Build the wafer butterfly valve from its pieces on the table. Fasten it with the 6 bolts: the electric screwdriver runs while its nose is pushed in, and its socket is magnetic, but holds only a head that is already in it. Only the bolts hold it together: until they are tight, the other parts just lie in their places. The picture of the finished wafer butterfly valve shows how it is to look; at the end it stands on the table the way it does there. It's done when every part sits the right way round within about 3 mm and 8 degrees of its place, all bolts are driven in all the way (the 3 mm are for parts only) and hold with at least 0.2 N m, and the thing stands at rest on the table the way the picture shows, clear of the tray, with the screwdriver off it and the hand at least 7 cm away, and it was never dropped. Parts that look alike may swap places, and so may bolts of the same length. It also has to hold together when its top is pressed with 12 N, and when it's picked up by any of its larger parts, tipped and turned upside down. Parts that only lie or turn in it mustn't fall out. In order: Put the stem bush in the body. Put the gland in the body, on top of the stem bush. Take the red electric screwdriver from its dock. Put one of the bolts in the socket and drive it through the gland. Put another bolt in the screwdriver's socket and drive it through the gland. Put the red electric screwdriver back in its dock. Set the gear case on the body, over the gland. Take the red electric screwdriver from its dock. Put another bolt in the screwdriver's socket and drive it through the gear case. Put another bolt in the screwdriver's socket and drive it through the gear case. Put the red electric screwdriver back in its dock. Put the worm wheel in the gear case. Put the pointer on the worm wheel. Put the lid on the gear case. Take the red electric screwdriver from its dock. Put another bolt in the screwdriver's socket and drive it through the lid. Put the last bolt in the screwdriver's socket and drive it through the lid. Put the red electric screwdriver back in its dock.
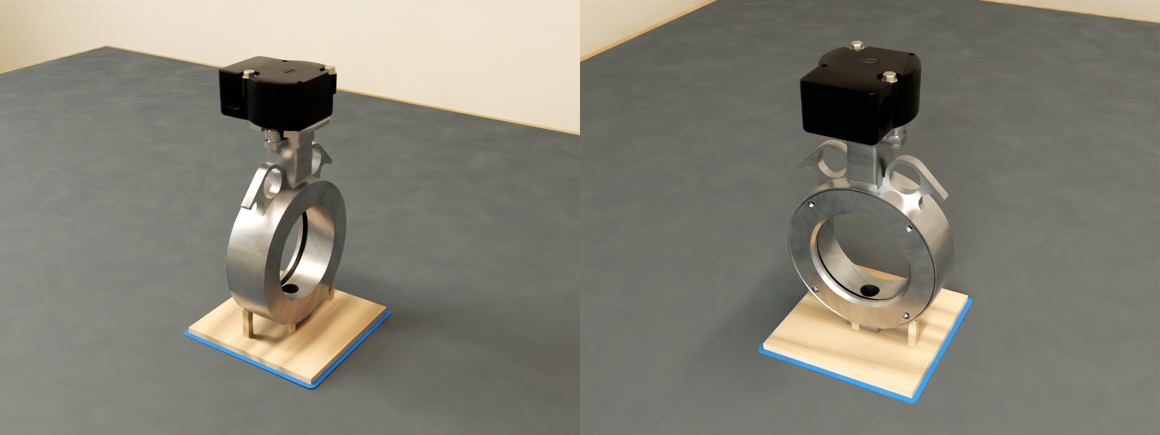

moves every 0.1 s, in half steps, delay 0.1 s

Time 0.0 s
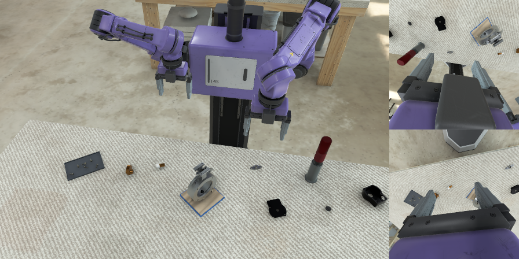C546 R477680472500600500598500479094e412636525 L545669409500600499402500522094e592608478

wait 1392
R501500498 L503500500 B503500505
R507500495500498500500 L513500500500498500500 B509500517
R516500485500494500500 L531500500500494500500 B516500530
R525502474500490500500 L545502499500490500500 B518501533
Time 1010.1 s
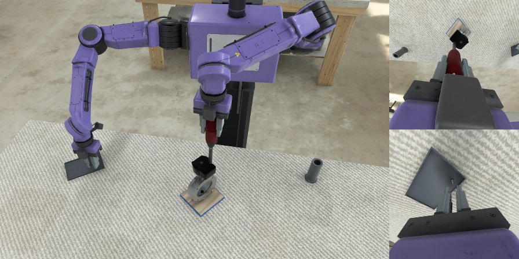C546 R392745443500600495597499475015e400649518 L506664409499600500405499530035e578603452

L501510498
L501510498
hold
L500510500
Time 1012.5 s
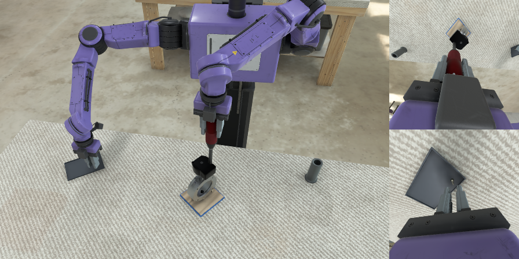C546 R392745443500600495597499475015e400649519 L506665409499600499404499530035e572597459

hold
L501512498
hold
hold
hold
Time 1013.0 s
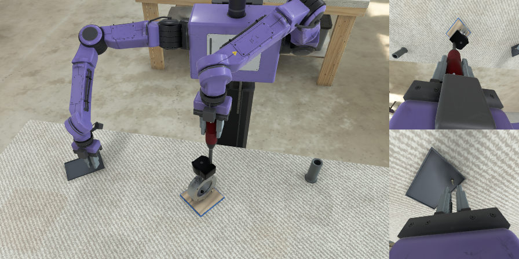C546 R392745443500600495597499475015e400649519 L506665409499600500405499530035e572597459

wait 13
Le462486536
hold
hold
hold
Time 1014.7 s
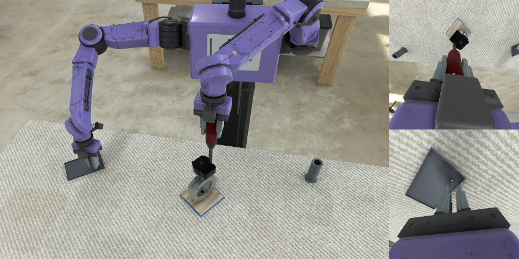C546 R392745443500600495597499475015e400649519 L507665409498600500405498530035e570596462

L500512500
hold
L502508501
L500504500
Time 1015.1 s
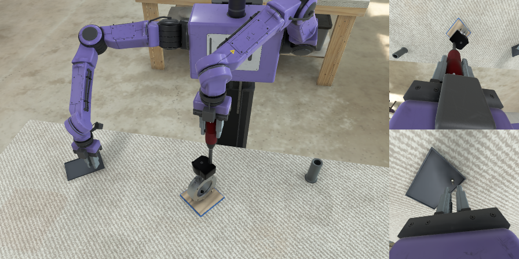C546 R392745443500600495597499475015e400649519 L506665409499600500405499530035e568595464

L500496500
L500486500
L500476500
L502468501
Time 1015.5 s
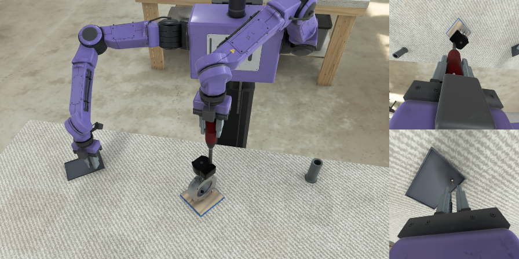C546 R392745443500600495597499475015e400649519 L506665409499600500405499530035e568595464

L502460501
L503460503
L502468501
hold
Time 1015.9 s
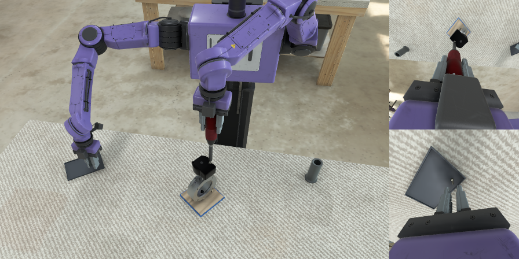C546 R392745443500600495597499475015e400649519 L506660409499600500405499530035e568595465

L500488500
hold
hold
hold
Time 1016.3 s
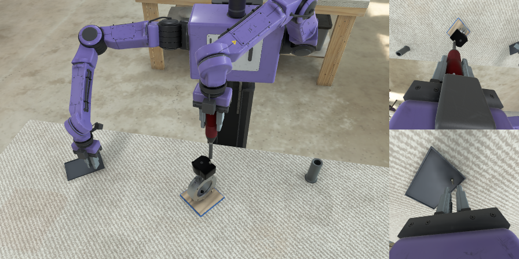C546 R392745443500600495597499475015e400649519 L506658409499600500405499530035e568594465

hold
hold
hold
hold
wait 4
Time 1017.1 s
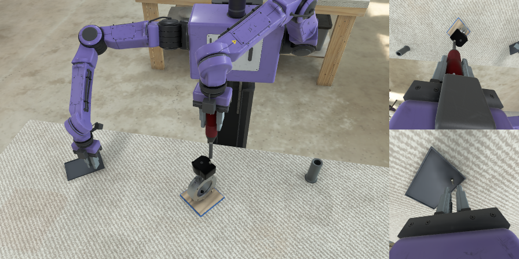C546 R392745443500600495597499475015e400649519 L506658409499600500405499530035e568594465

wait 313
R500502503
R502506504503500500500
R503512508506498500500
R504516511508498499500
R505520512
R504520511506498500500
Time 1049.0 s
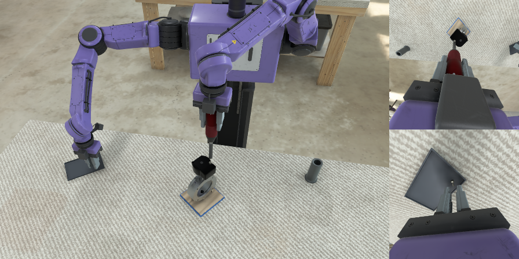C546 R392746444500600497597499475015e400648517 L506658409499600500405499530035e568594465

R503516508
R502510504503498500500
hold
hold
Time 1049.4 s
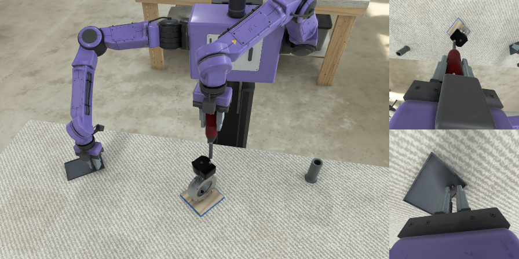C546 R392749445500600500597500476015e400648515 L506658409499600500405499530035e568594465

hold
hold
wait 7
R500502503
R499504504
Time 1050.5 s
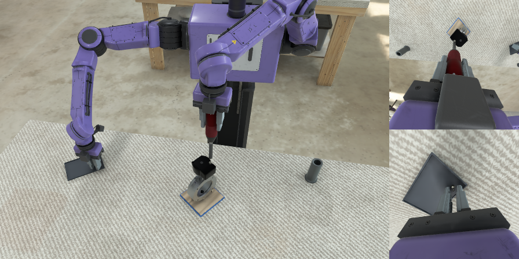C546 R392749445500600500597500477015e400648515 L506658409499600500405499530035e568594465

R499506504
hold
R502504501
R503504500
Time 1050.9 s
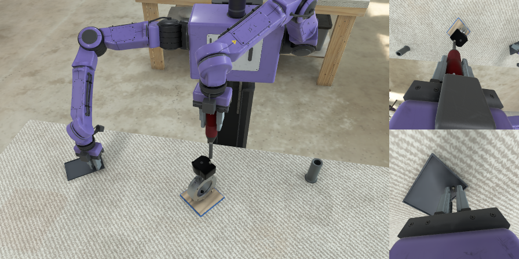C546 R392750446500600500597500477015e400649515 L506658409499600500405499530035e568594465

R503506500
R500500500
hold
hold
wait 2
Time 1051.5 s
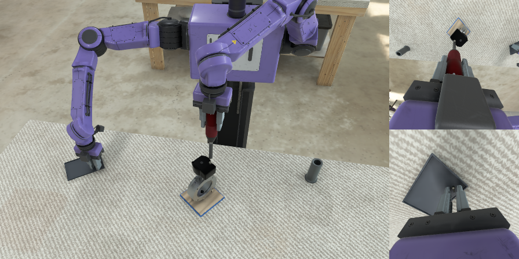C546 R392750446500600500597500477015e400649515 L506658409499600500405499530035e568594465

hold
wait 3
R502500501500500500497
hold
R502500501500500500497
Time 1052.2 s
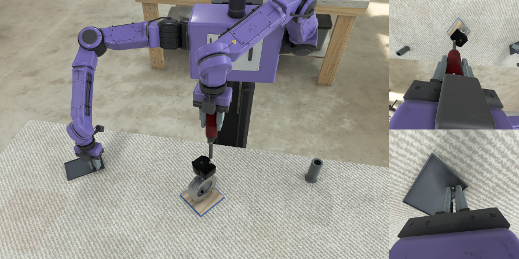C546 R392750446500600500597500477012e400649515 L506658409499600500405499530035e568594465

hold
R500500500500500500497
hold
hold
hold
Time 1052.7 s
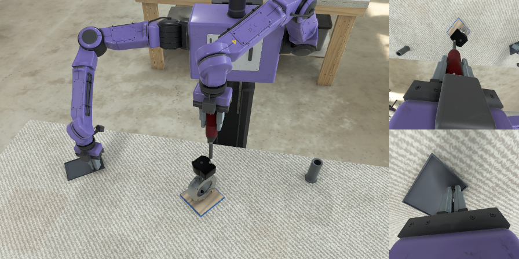C546 R392750446500600500597500477008e400649515 L506658409499600500405499530035e568594465

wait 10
R500498503
R498498506
R494498508
R488498511
R484498515
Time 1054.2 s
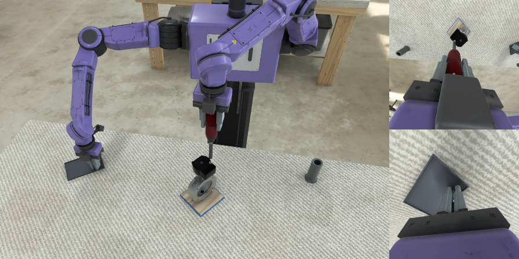C546 R392750446500600500597500477008e400649516 L506658409499600500405499530035e568594465

R483498517
R483498517
R484498515
R487498512
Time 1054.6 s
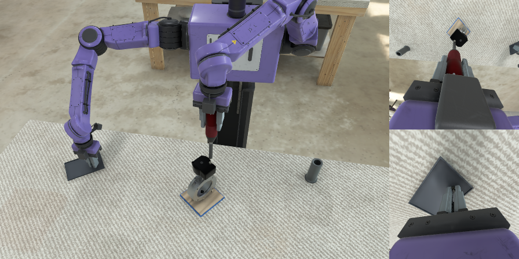C546 R389750449500600500597500477008e400649518 L506658409499600500405499530035e568594465

R491500508
hold
R497500503500500500508
hold
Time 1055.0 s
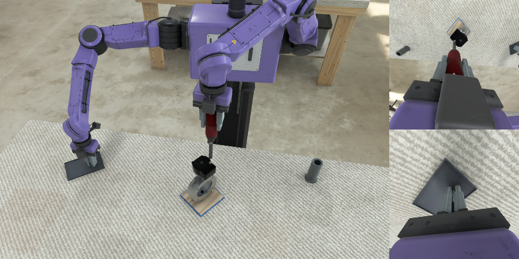C546 R388750450500600500597500476008e400649519 L506658409499600500405499530035e568594465

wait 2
R502498501
R502494501
R500490500500500500497
R500484497499500502500
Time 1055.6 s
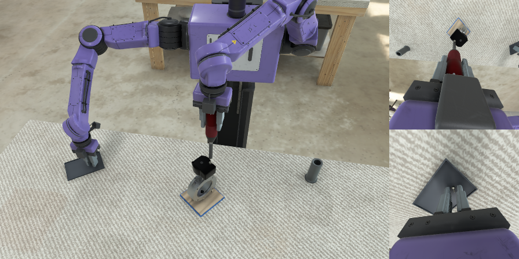C546 R388750450500600500597500477016e400649519 L506658409499600500405499530035e568594465

R500480494496500502500
R499476492493500502497
R498476490493500502500
R499480489493502502500
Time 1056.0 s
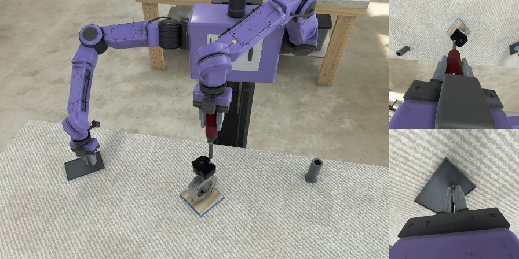C546 R388747449500600499597500477010e400650521 L506658409499600500405499530035e568594465

R499486492
hold
hold
hold
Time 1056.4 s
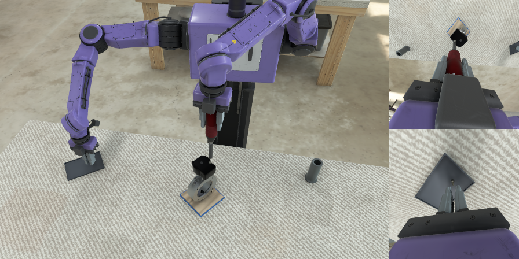C546 R388745448499600496597500476010e400650523 L506658409499600500405499530035e568594465

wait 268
R500502500
R500506500
R500512500
R502518501
R502522501
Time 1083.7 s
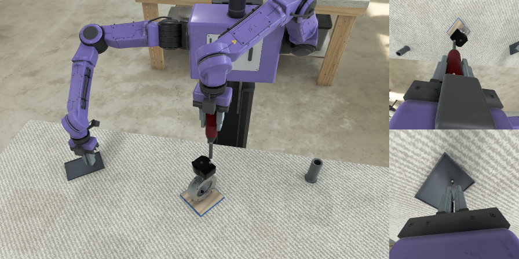C546 R387746448499600496597500476010e400650522 L506658409499600500405499530035e568594465

R502522501
R500520500
R500516500
R500514500
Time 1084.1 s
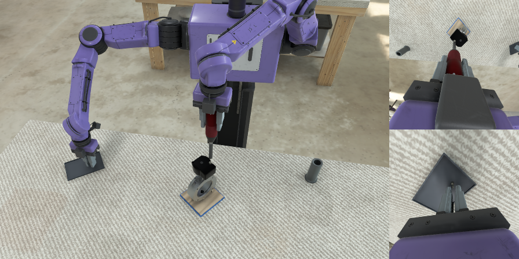C546 R388749448499600496597500476010e400649520 L506658409499600500405499530035e568594465

R499510502
hold
hold
hold
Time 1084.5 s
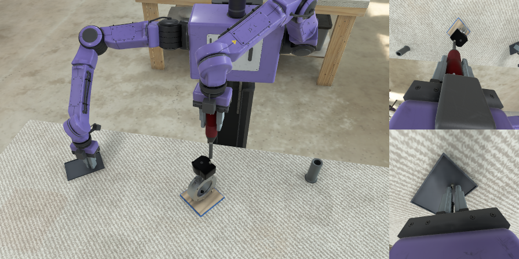C546 R387751448499600496597500476010e400649519 L506658409499600500405499530035e568594465

R500498500498498499490
hold
hold
R502500501500500500500
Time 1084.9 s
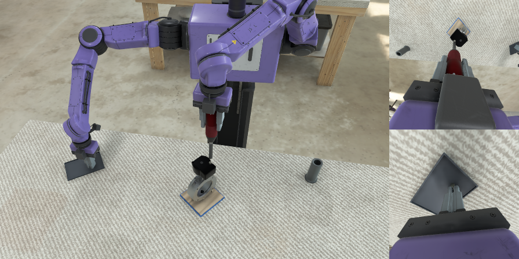C546 R387751448499600495597500476002e400649519 L506658409499600500405499530035e568594465

R502500501
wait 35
R500498500
R500492500 L506494505
R501484498 L511490512
R503468500 L523480525
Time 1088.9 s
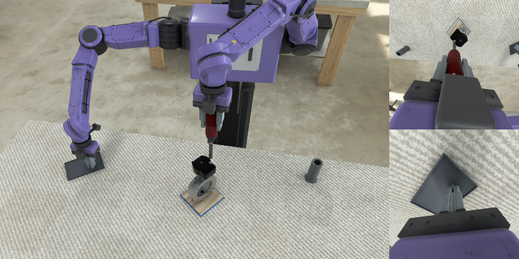C546 R387751448499600495597500476002e400649519 L506658409499600500405499530035e568594465

R506452500500502500500 L539468541
R518438500501504496500 L554458560
R537430497503510490500 L567448576
R566430493504516480500 L576444586e583440569
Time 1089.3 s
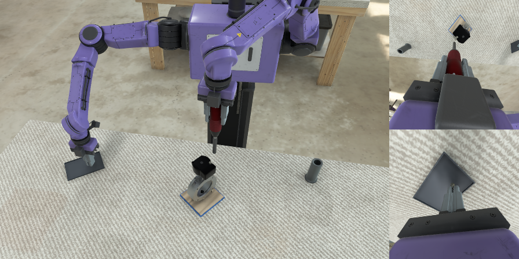C546 R388745447499600495597499476002e400650523 L511655413499600500405499530035e573589469

R596434490506524471500 L579444592e604450557
R621440488510528464500 L576446589e615466538
R636446485511532459500 L570450581e617482521
R644450486514534456500 L558458565e600494509
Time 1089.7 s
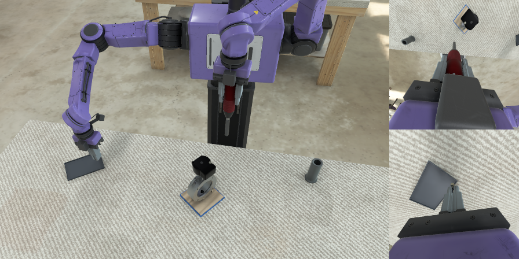C546 R399735446511599497593489466002e400650525 L522647426499600500405499530035e586581479

R646450486515536455500 L542468546
R648448487519536453500 L525478529e545502499
R651444487521536454500 L513488516
R651444487523534454500
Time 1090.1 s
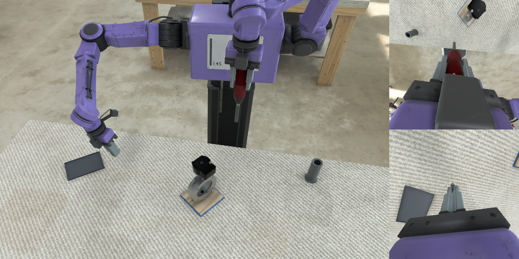C546 R420727444531595500582473449002e400649523 L529642434499600500405499530035e599580480

R652444488523534454500
R652444488526532454500
R652444488528532455500
R651444487531530455500
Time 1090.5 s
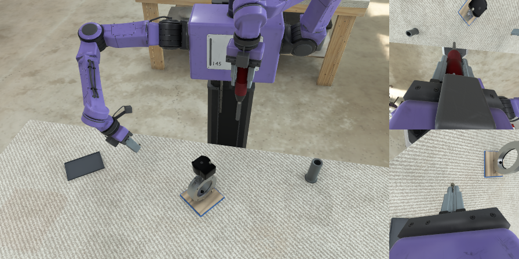C546 R442719442552585504564464433002e400646519 L530641435499600500405499530035e601580480

R648442487532528456500e506488453
R647444489532528456500
R646444486535526456500
R647444489536524457500
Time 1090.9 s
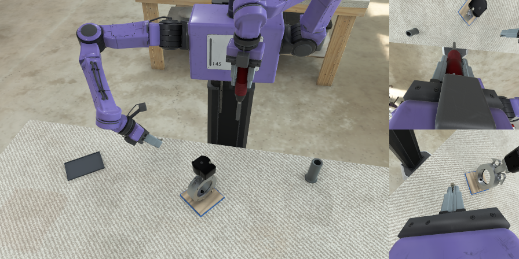C546 R464711440570571507546464419002e401644512 L530642435499600500405499530035e601581480

R644444489539522457500
R643446490538520459500
R640446491538518459500
R635446489538516462500e523508433
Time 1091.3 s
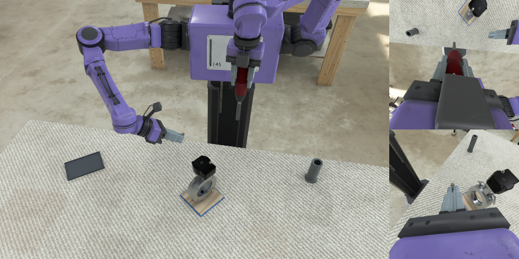C546 R485703439584553511529472408002e404642502 L530641435499600500405499530035e601581480

R631444488538516462500
R628446489538514464500
R625450489537512466500
R620458492530510471500
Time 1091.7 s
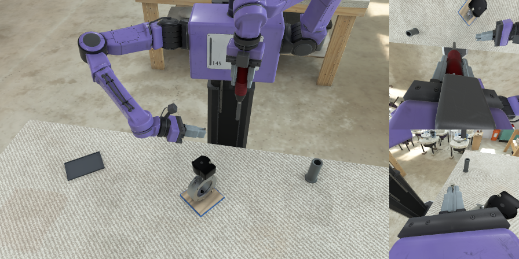C546 R505695437593534513518486403002e407642492 L530641435499600500405499530035e601580480

R613464494525508477500
R599474498516506485500
R582482502
R564490505
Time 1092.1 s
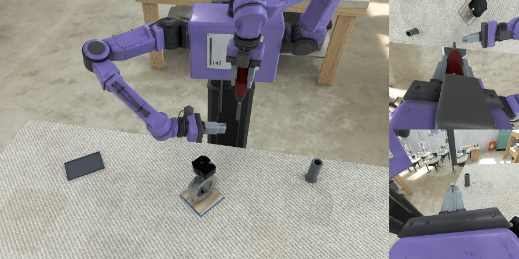C546 R521689436597520513514499401002e413645483 L530641435499600500405499530035e601580480

R547494503
R529496503
hold
hold
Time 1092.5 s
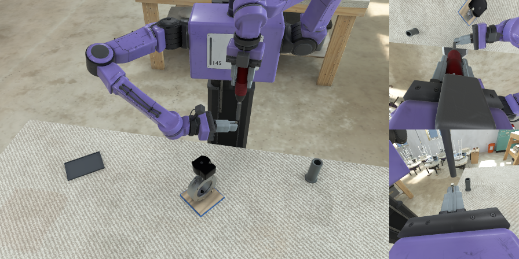C546 R530687437598518512513500401002e416645478 L530641435499600500405499530035e601580480

hold
R502500501
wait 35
L502498501
L502502504e507508495
L503506505
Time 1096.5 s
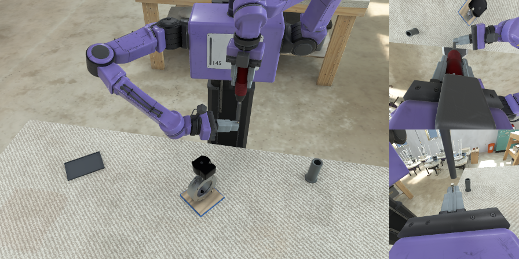C546 R531687437598518512512500401002e416645478 L530641435499600500405499530035e601580480

L506514508e517512486
L508516509
L505514510e520512480
R500498500 L505510507
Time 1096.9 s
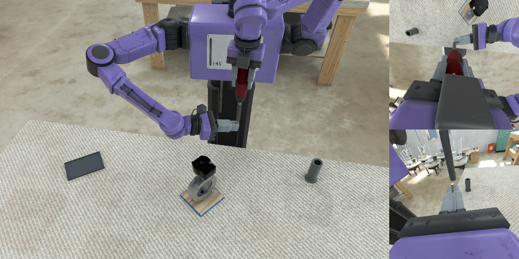C546 R531687437598518512512500401002e416645478 L530643436499600500405499530035e603581478

hold
hold
hold
hold
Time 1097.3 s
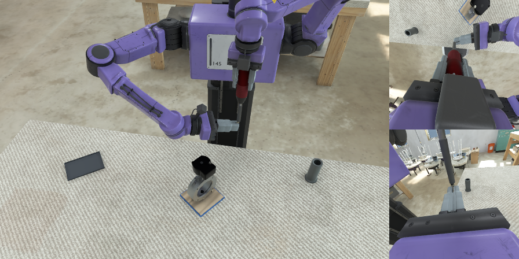C546 R531687437598518512512500401002e416645478 L531645437499600500405499530035e604582477

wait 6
L499498502e504504493
L497500503
L497502503e507510482
L499504502
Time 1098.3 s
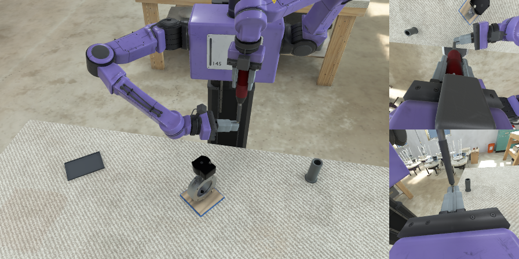C546 R531687437598518512512500401002e416645478 L531645437499600500405499530035e605582476

L500504500
L500504500e506506487
L500504500
hold
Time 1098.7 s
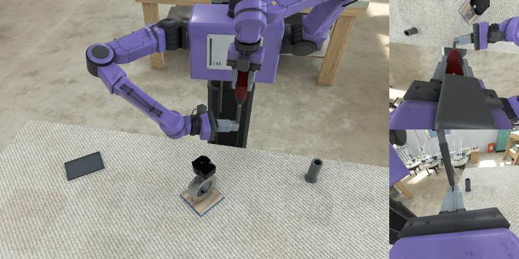C546 R531687437598518512512500401002e416645478 L531646437499600500405499530035e606583474

L500504500
hold
L500502500
L502498501
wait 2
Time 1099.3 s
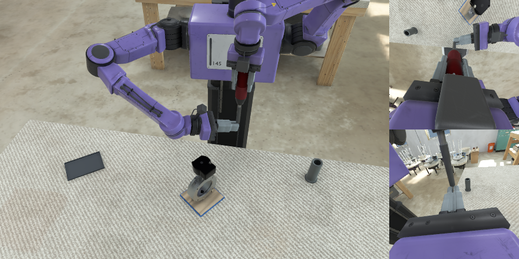C546 R531687437597519512512500401002e416645478 L531646437499600500405499530035e606584473

hold
L499498502
hold
hold
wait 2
